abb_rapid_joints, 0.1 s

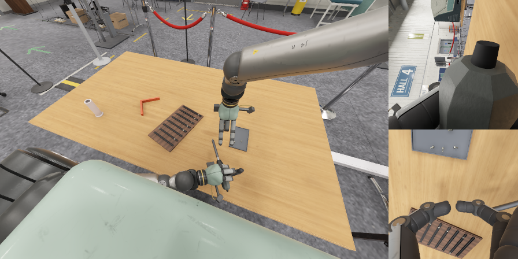R joints 120 -2 -126 95 -54 24 -10, 515 19 149, 6 -5 -100, -96 -26 -4, 6, tips 0 -13 129, 23 102 130, 0 11 130, -23 102 130. L joints 1 40 -67 124 12 0 13, 345 -93 106, 51 -86 0, 4 2 -100, 0, tips 0 4 140, 23 33 49, 0 18 74, -23 33 49. Torso joints 681. Base. Head 20 55. Camera 121 26 637, 54 20 -82, 35 -94 0
T_ROB_R: MoveAbsJ [120.2,-2.2,-126.0,94.6,-54.3,24.2,-9.9], vmax, fine, tool0;
T_ROB_R: g_MoveTo 5.9;
T_ROB_R: Set_thumb [0.0,-12.6,128.8];
T_ROB_R: Set_index [23.0,101.8,130.0];
T_ROB_R: Set_middle [0.0,11.0,130.3];
T_ROB_R: Set_ring [-23.0,101.8,129.9];
T_ROB_L: MoveAbsJ [0.8,39.7,-66.9,123.9,11.7,0.0,12.7], vmax, fine, tool0;
T_ROB_L: g_MoveTo 0.0;
T_ROB_L: Set_thumb [0.0,4.0,139.6];
T_ROB_L: Set_index [23.0,33.0,49.3];
T_ROB_L: Set_middle [0.0,17.6,74.2];
T_ROB_L: Set_ring [-23.0,33.4,48.8];
Set_torso [681.3];
Set_base [0.0,0.0,0.0];
Set_head [20.3,54.9];

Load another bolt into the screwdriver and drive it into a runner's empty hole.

T_ROB_R: MoveAbsJ [121.7,-1.1,-129.1,97.5,-50.4,22.6,-25.6], vmax, fine, tool0;
T_ROB_R: g_MoveTo 6.0;
T_ROB_R: Set_thumb [0.0,-12.2,128.9];
T_ROB_R: Set_index [23.0,102.7,129.2];
T_ROB_R: Set_middle [0.0,10.3,130.3];
T_ROB_R: Set_ring [-23.0,102.1,129.8];
T_ROB_L: MoveAbsJ [0.7,39.8,-66.7,124.6,11.8,-0.8,13.2], vmax, fine, tool0;
T_ROB_L: Set_thumb [0.0,-3.3,137.1];
T_ROB_L: Set_index [18.0,-12.0,21.3];
T_ROB_L: Set_middle [5.0,-11.4,21.2];
T_ROB_L: Set_ring [-18.0,-13.6,19.9];
Set_base [-0.1,0.2,0.0];
